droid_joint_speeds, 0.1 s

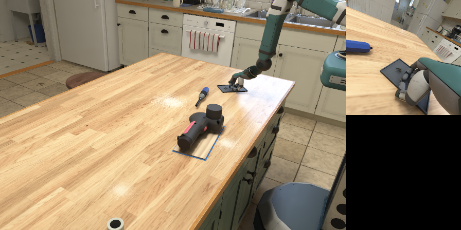R joints 13 63 113 -38 26, 571 -90 0, 19 22 -96, 83 -55 3, 2, tips 18 35 105, 18 59 108, 6 44 74. Torso joints 698. Base. Camera 78 1395 653, 45 -76 -47, -85 -52 4

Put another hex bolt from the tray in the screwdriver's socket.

[0.00, -0.01, 0.01, -0.01, 0.00, 1.00, 0.000, 0.000, 0.000, 0.001, -0.010, 0.000, 0.000, 0.000, 0.000, 0.000, 0.000, 0.000, 0.00]
